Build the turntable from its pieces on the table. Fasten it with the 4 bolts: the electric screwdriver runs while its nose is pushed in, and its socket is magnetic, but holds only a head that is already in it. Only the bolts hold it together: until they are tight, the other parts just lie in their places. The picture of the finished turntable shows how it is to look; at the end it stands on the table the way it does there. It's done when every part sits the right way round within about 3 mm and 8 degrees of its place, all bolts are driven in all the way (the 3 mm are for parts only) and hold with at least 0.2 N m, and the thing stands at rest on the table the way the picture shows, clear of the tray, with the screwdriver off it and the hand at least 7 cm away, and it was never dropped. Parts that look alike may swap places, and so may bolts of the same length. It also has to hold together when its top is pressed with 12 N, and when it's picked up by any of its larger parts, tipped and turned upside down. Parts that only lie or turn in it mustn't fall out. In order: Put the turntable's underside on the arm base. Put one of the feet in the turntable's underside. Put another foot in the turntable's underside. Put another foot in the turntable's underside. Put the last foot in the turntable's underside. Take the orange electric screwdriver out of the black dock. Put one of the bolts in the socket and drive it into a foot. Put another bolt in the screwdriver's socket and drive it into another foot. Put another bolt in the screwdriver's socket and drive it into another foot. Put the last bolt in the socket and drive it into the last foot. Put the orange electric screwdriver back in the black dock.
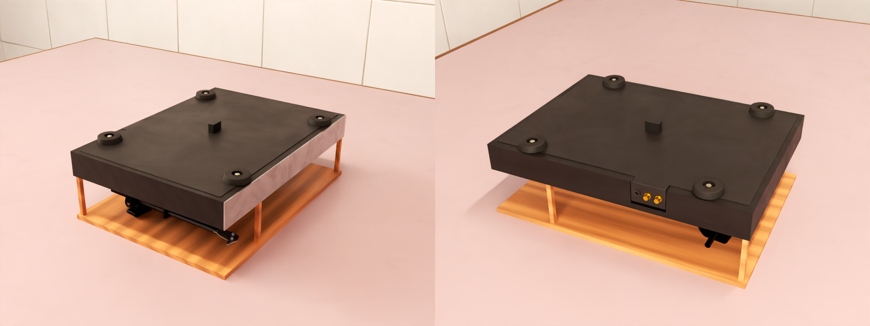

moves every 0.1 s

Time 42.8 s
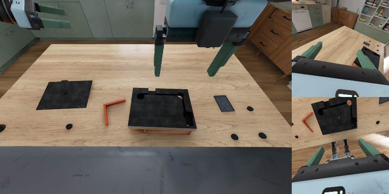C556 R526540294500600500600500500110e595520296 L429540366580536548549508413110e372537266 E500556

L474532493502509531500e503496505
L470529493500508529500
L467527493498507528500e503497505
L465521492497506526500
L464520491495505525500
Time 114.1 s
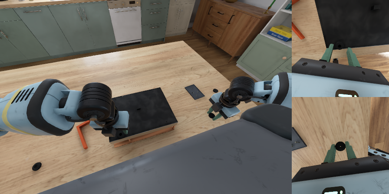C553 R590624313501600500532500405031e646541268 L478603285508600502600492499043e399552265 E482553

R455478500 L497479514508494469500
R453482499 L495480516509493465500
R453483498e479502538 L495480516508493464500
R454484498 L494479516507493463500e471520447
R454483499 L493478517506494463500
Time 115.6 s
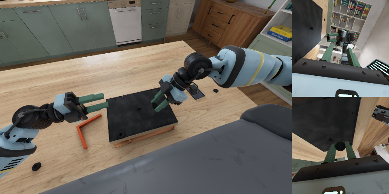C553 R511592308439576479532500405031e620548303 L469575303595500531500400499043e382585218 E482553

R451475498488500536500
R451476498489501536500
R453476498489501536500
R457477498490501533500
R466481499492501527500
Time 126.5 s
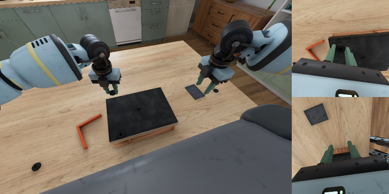C553 R568587327501600500531500405046e634541289 L465597330500600500600500497030e412540274 E482553

L501506500
L501513500
L501519500
L501522500
L501522499
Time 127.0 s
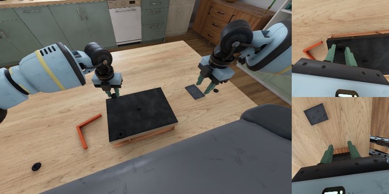C553 R568587327501600500531500405046e634541289 L465604330500600500600500497030e412544274 E482553

L500518499
L500511500500500500500
L500506500
hold
L500501500
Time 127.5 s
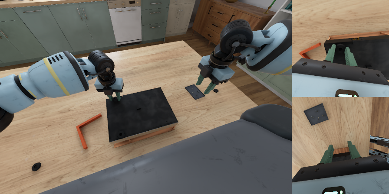C553 R568587327501600500531500405046e634541289 L465610330500600500600500497030e413547274 E482553

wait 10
L499501500
hold
L499502500
L500502500
L500502501
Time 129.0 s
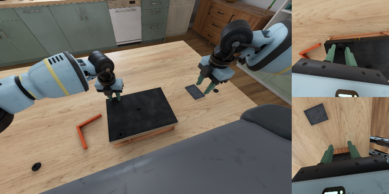C553 R568587327501600500531500405046e634542289 L465611330500600500600500497030e412547274 E482553

L500500500
L500500500
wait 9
L500500501500500500513
hold
hold
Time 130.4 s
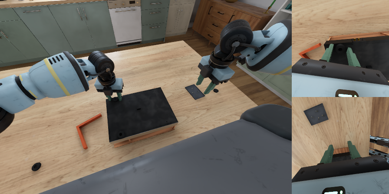C553 R568587327501600500531500405046e634541289 L465611330500600500600500497043e413547274 E482553

hold
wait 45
L500498500
L500495500
L500490500
L500486500
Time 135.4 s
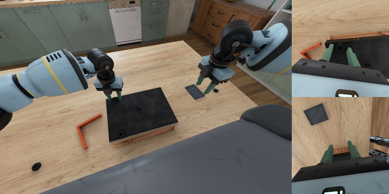C553 R568587327501600500531500405046e634541289 L465607330500600500600500497043e412546274 E482553

L500484500
L500484500
L500488501
hold
hold
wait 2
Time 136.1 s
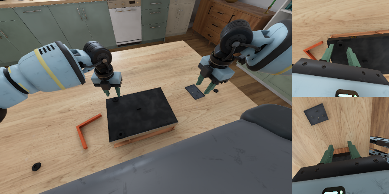C553 R568587327501600500531500405046e634541289 L465602330500600500600500497043e412543274 E482553

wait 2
B502497500
B506490500
L501500500 B511481500
B515474500
B516472501
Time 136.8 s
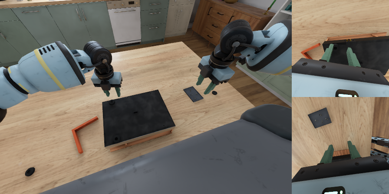C553 R568586327501600500531500405046e634542290 L465602330500600500600500497043e412543274 E482553

B514474501
B511481500
L499499499 B506489500
hold
hold
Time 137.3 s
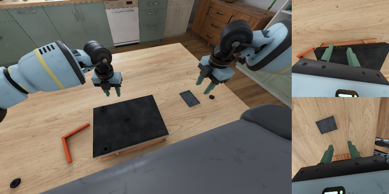C553 R568587327500600500531500405046e634541289 L465602330500600500600500497043e412543273 E482553

hold
hold
hold
hold
hold
hold
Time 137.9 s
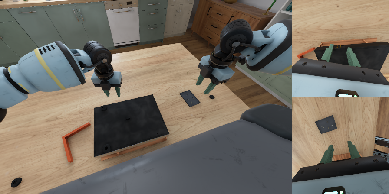C553 R568587327501600500531500405046e634541289 L465602330500600500600500497043e412543274 E482553

hold
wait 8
L499500499500500500503
L493500494
L486499486
L476498477
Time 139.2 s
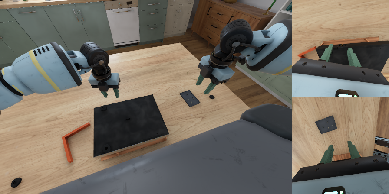C553 R568587327500600500531500405046e634541289 L462602327500600500600500497046e408542272 E482553

L469498470
L465498467
L464498466
L464497466
L464497466
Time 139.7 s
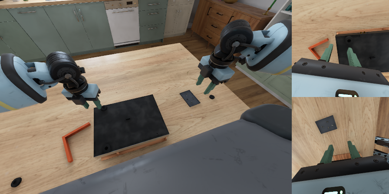C553 R568587327500600500531500405046e634541289 L444600310500600501600500497046e388542256 E482553

L464498466
L464500466e472496460
L464501466
L464500466
L464501465
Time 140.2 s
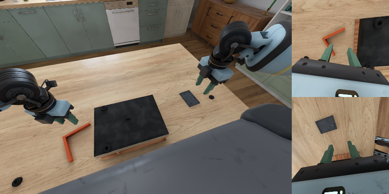C553 R568587328500600500531500405046e634542290 L424601292500600501600500497046e373542234 E482553

L464500466
L464501465
L464501464
L464505464
L464509465
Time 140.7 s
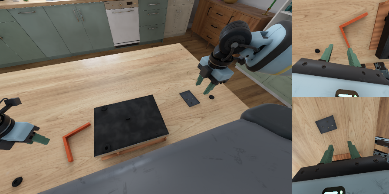C553 R568587328500600500531500405046e634542290 L404602273500600500600500497046e365542206 E482553

L465514467
L467519469
L468523470
L468525471
L469524471
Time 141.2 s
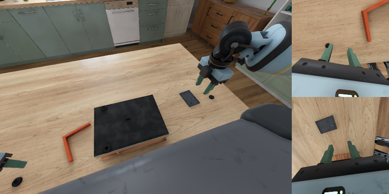C553 R568587328500600500531500405046e634542290 L386612256500600500600500497046e367542183 E482553

L470523472
L475519476e506501477
L481514483
L490507491
L496501497
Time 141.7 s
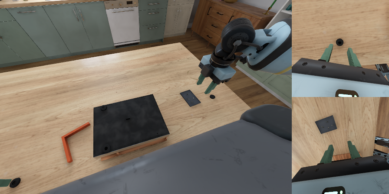C553 R568585327501600500531500405046e634541289 L375619245500600500600500497046e370539172 E482553

hold
hold
hold
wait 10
L500504500
L500514500
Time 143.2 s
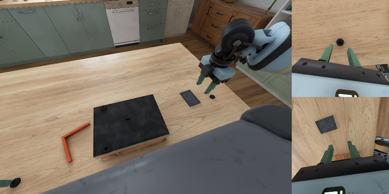C553 R568586327500600500531500405046e634541289 L375621244500600500600500497046e370539172 E482553

L500523500
L500527499
L500525499
L500519499
L500512500
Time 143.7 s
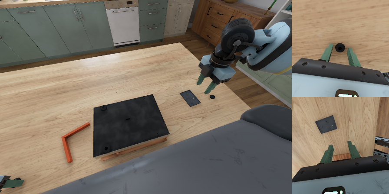C553 R568586327501600500531500405046e634541289 L375633244500600500600500497046e368542176 E482553

hold
L500501500
L500500500500500500497
hold
L500500500500500500497
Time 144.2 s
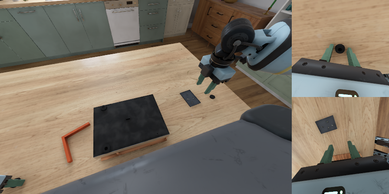C553 R568586327501600500531500405046e634541289 L375634244500600500600500497040e368542177 E482553

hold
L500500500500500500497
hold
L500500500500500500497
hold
